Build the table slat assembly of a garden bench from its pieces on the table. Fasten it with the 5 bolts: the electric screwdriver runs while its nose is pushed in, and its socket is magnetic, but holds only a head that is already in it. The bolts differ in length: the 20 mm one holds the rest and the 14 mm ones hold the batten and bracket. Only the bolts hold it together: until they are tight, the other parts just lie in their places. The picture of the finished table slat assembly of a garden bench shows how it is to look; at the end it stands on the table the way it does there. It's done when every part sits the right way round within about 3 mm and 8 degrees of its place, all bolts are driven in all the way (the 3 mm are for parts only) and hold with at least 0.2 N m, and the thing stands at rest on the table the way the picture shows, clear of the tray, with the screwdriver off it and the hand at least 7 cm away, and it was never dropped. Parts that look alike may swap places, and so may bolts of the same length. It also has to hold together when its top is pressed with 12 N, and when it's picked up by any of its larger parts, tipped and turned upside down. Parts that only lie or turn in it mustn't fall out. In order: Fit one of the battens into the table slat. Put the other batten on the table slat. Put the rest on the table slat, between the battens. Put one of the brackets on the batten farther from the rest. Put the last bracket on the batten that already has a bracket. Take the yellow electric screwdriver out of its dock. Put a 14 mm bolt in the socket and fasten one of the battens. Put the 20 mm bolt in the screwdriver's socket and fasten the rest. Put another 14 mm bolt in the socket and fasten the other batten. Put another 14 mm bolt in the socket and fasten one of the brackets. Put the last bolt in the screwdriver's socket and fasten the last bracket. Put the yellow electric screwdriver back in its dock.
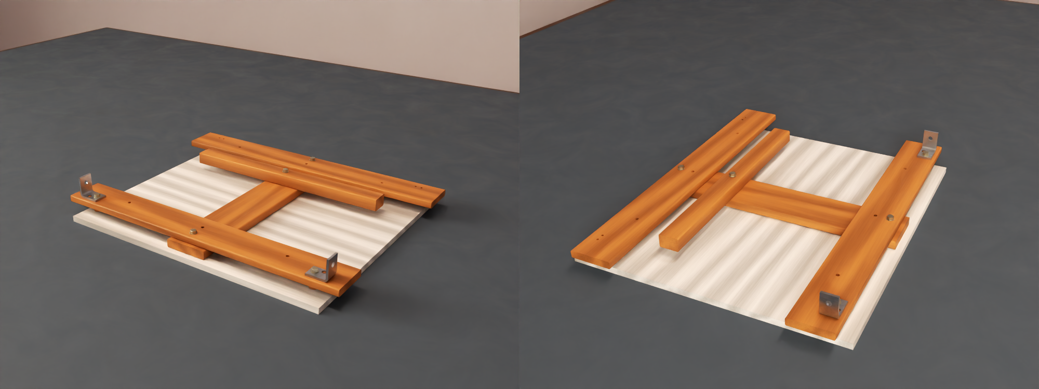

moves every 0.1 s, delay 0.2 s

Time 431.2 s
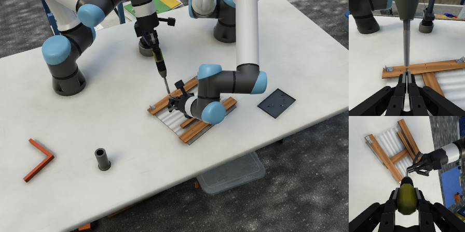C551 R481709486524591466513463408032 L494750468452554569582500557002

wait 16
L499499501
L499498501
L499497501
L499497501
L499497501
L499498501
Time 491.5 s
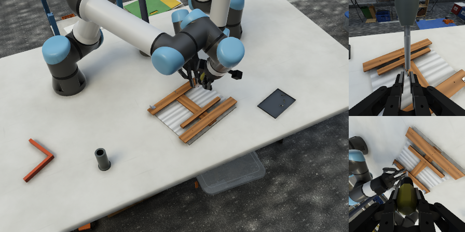C551 R524712461485584552478548415032 L517748486520563425403500475011

hold
L500499502
L499498504
L497497506
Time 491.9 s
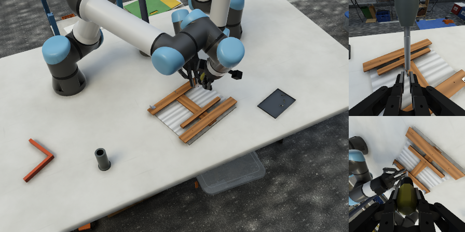C551 R524712461485584552478548415032 L517748487520563425403500475011

R500499500500500499500 L492499507500498500500
R500500501498500499500 L483503505501495501500
R499500501496500499500 L476508499501492501500
R499501502492500498500 L473515491502488500500
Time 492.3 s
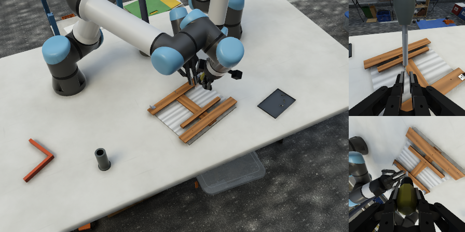C551 R524712461486585551478547415032 L513748489522563426404500471011

R499501502488500496500 L480520483502485501500
R500501504485500495500 L499521476502485501500
R499501504483500495500 L515520474502487501500
R499502505482500495500 L521516477502490501500
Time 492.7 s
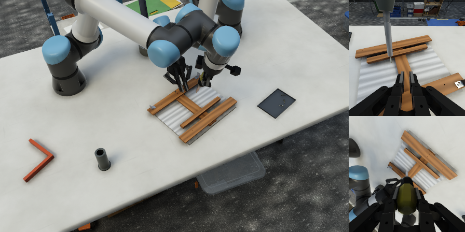C551 R524713462490593537480534408032 L506756482536565433412500453011

R499502504482500495500 L520512483501494501500
R499503504482500495500 L513509490500497501500
R499503504484500496500 L506507495500498500500
R499504503489500497500 L503505498500499500500
